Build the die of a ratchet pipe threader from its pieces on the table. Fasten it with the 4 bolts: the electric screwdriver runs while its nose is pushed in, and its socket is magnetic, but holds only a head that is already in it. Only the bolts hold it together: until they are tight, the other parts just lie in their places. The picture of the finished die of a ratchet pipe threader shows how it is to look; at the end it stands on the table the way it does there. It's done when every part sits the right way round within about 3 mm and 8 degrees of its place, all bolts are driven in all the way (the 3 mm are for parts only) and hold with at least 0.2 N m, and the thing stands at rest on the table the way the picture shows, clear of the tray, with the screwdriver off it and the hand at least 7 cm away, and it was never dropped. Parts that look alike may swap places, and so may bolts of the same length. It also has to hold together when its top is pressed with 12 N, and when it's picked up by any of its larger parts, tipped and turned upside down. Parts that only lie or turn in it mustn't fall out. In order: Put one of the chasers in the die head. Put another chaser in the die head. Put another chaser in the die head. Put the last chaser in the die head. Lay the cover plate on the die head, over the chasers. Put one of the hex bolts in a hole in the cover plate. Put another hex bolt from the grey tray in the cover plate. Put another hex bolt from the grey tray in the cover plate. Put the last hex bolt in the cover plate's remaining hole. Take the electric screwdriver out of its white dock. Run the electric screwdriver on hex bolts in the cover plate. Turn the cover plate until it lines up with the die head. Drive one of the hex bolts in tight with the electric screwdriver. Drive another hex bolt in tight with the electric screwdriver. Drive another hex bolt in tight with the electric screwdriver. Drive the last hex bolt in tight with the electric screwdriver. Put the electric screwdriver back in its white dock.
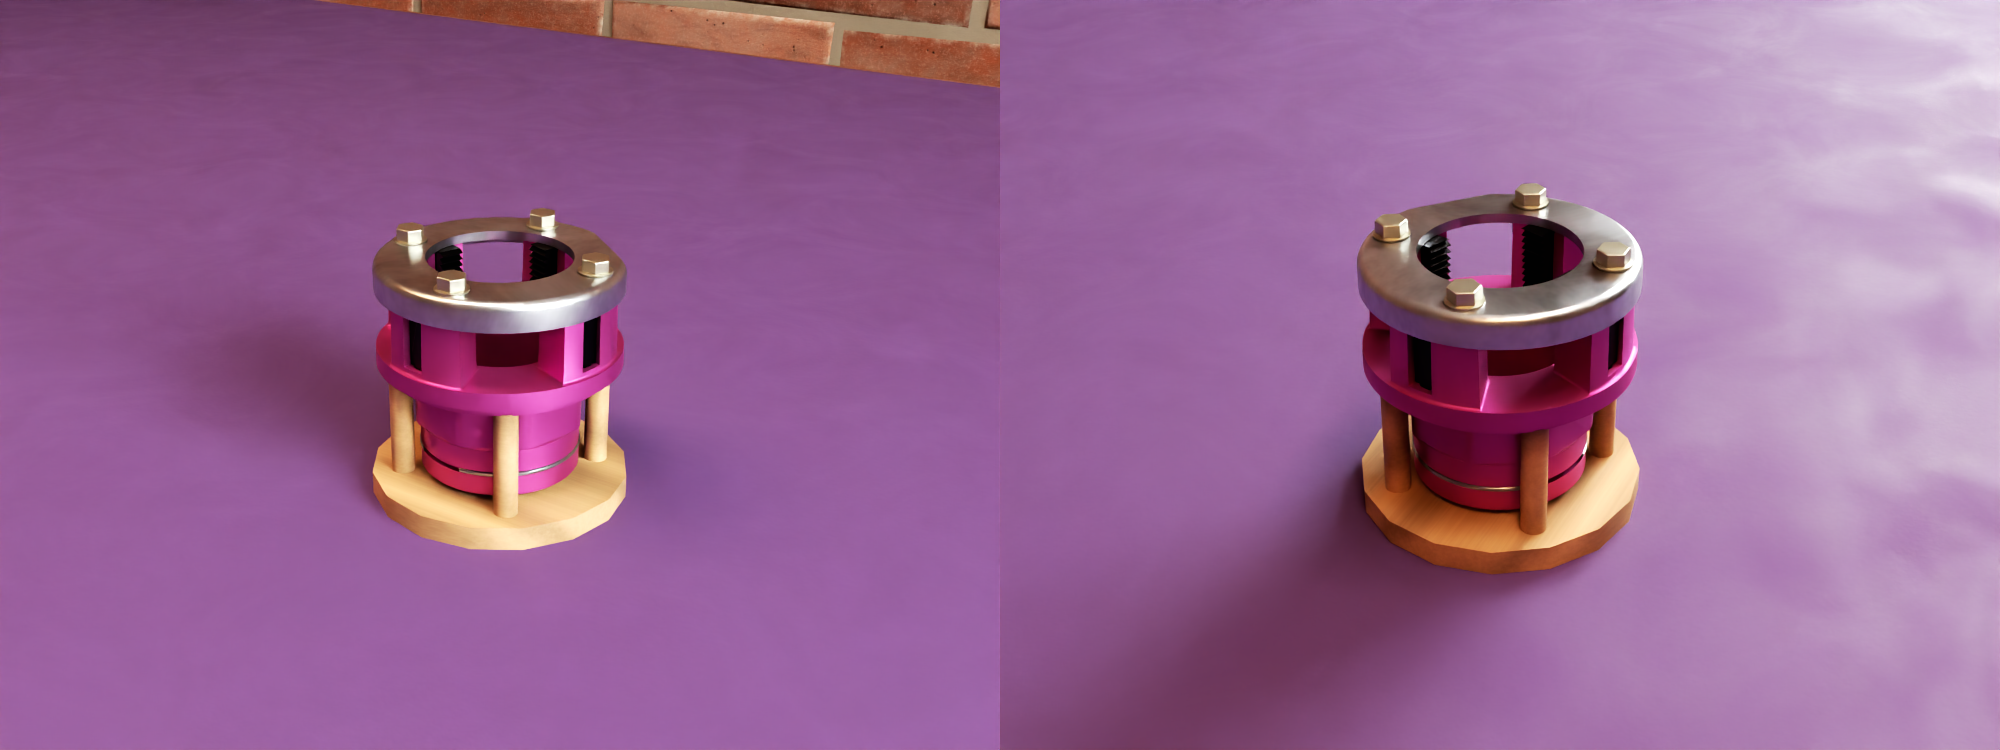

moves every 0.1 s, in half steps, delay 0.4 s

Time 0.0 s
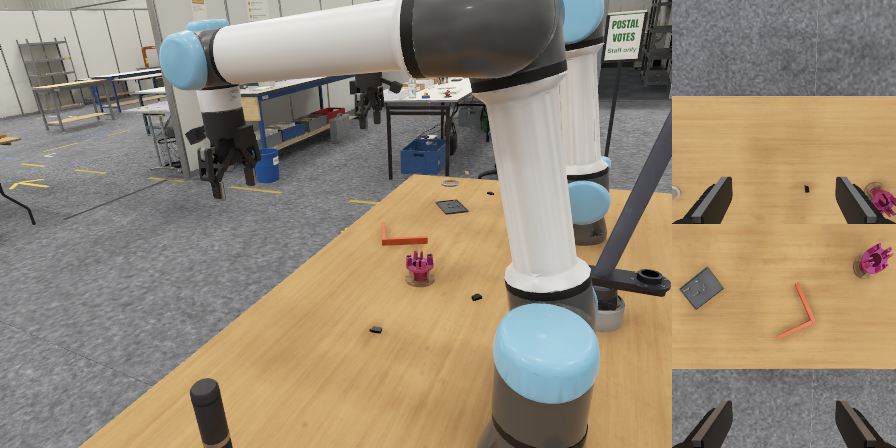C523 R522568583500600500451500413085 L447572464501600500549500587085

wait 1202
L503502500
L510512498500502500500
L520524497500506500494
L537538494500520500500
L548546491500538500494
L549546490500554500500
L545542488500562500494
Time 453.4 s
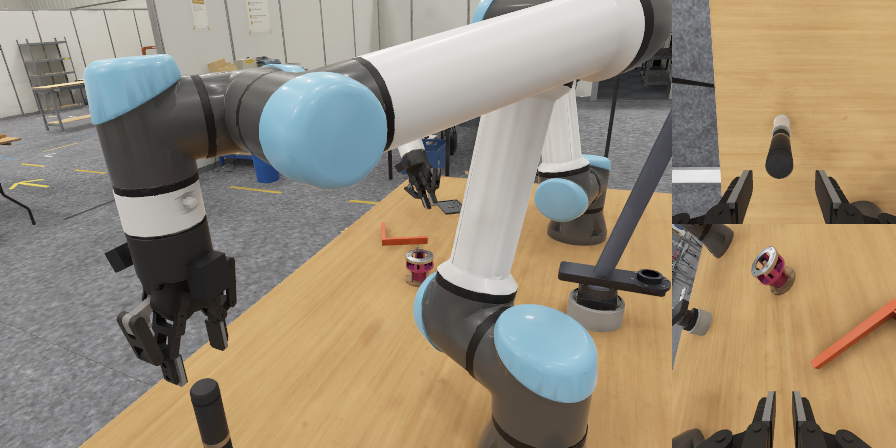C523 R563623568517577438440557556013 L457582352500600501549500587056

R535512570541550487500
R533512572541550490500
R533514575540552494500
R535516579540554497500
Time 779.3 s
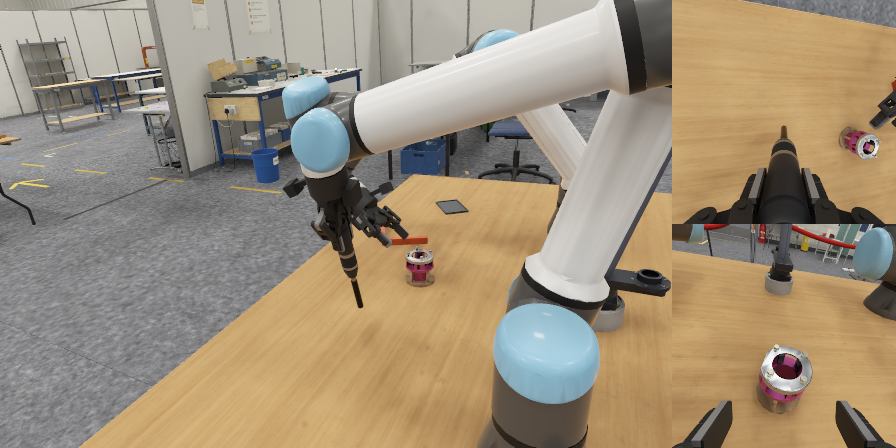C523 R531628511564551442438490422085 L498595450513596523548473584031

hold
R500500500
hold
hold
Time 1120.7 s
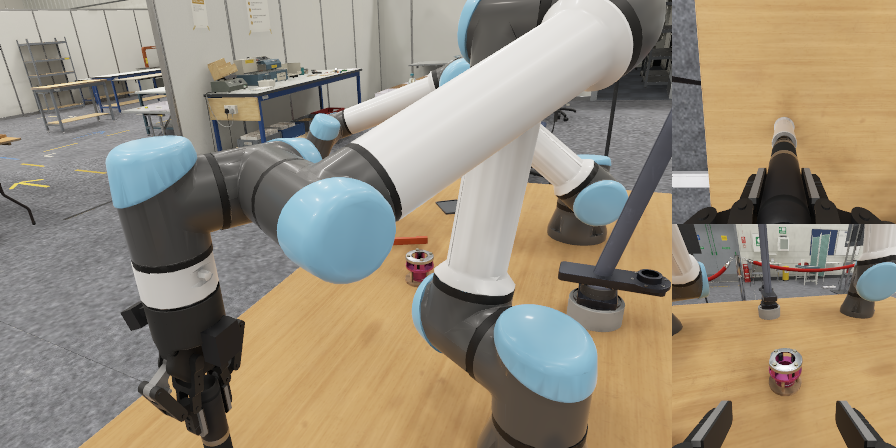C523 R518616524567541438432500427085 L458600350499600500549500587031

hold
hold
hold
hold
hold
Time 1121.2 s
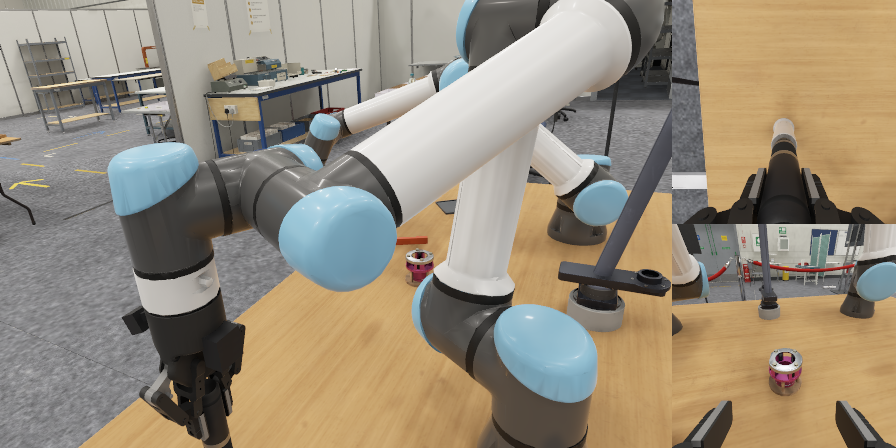C523 R518616524567541438432500427085 L457601350499600501549500587031

hold
hold
hold
L500500500500500500517
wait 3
L500494500
L500480500
L500462500500500500508
L500448500
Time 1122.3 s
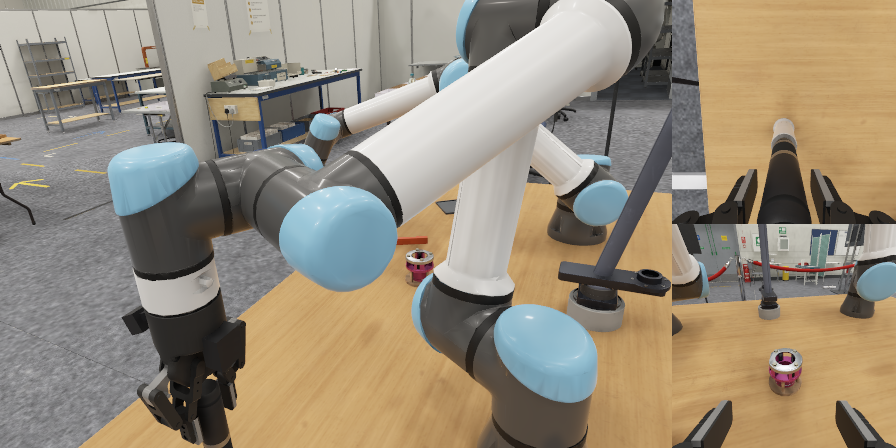C523 R518616524567541438432500427085 L457601350499600501549500587048

L500442500
L501442501
L503446500
L504454499
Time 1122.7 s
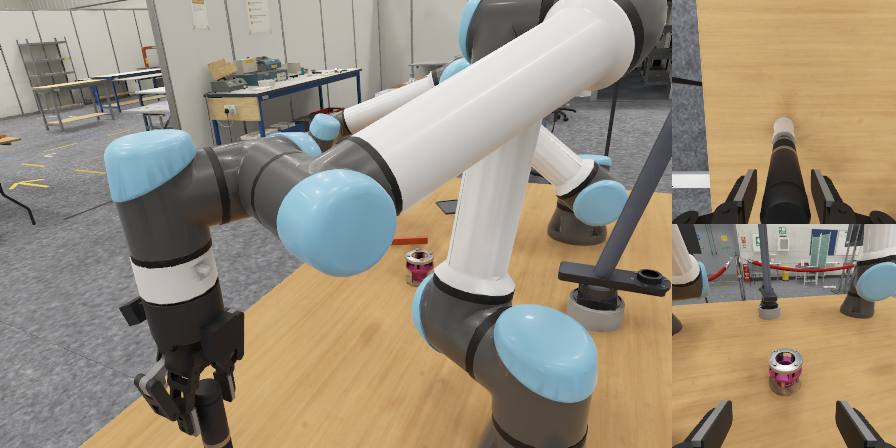C523 R518616524567541438432500427085 L457595350499600501549500587058

L503464500
L500474500
L500482500
L500492500
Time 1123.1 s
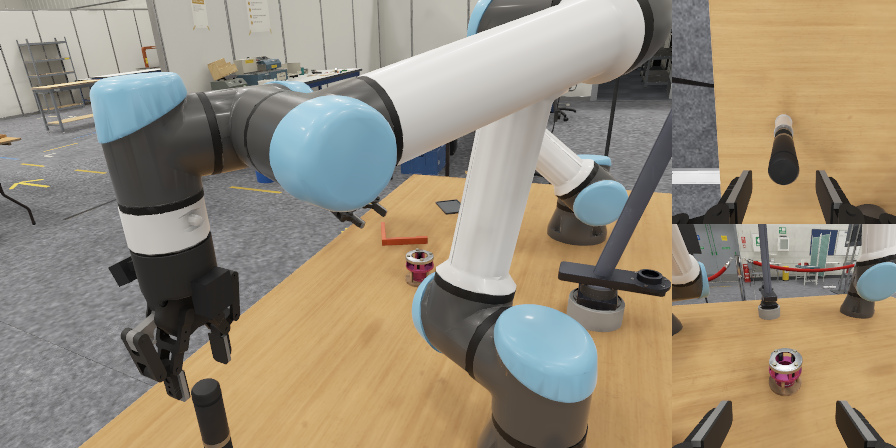C523 R518616524567541438432500427085 L458583350499600501549500587056

hold
hold
hold
hold
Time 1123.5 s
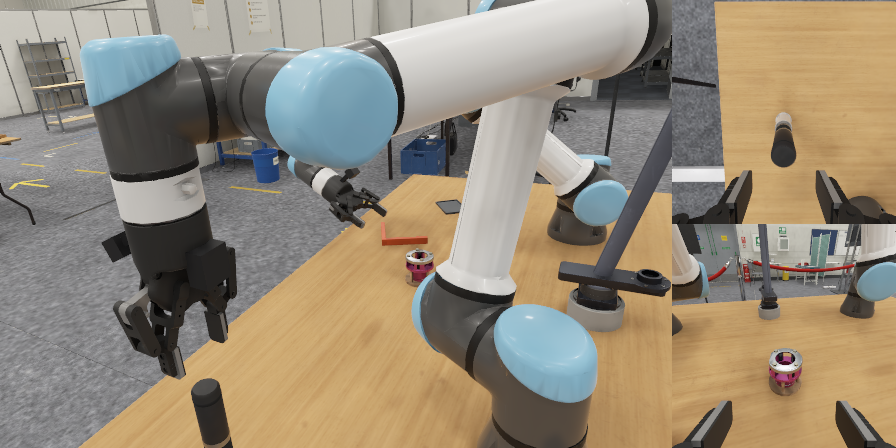C523 R518616524567541438432500427085 L458577350499600501549500587056

hold
hold
hold
hold
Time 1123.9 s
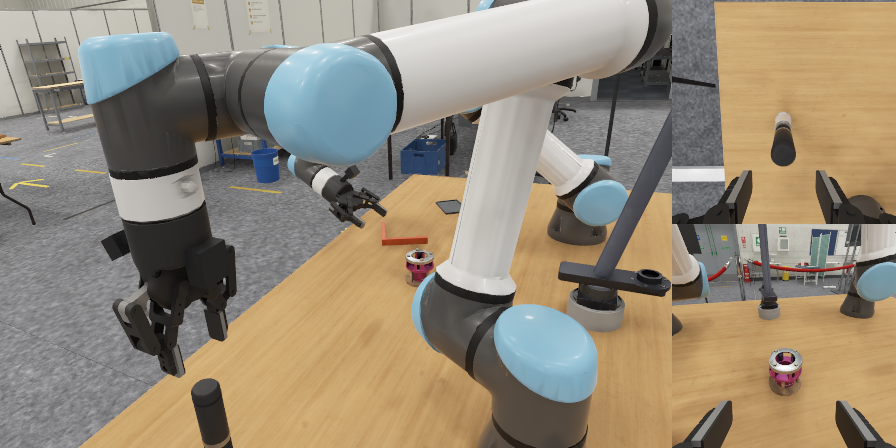C523 R518616524567541438432500427085 L458577350499600501549500587056

hold
hold
hold
hold
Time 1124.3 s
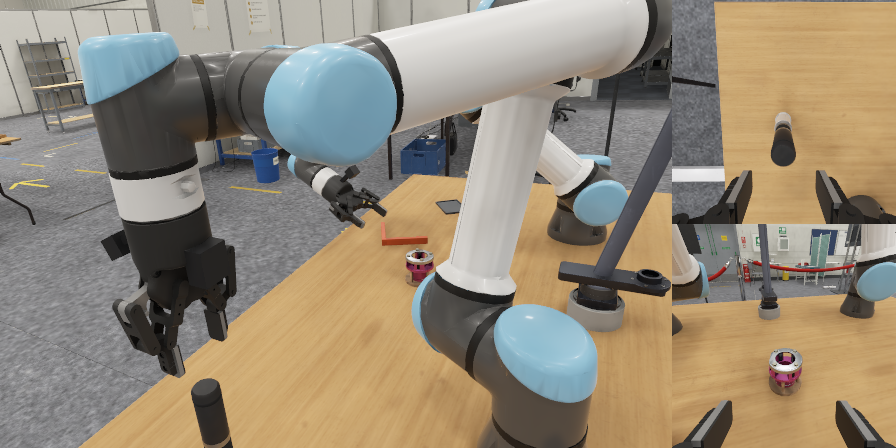C523 R518616524567541438432500427085 L458577350499600501549500587056

done
